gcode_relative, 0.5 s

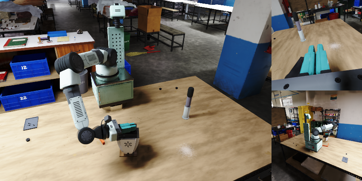R 486 -34 191, 0 99 -11, 100 -1 0, 6. Camera 1102 -277 797, -79 33 -52, 38 93 1

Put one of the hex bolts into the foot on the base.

G91 G1 X0.2 Y0.0 Z-1.6 A0.0 B0.0 C0.0 S5.3
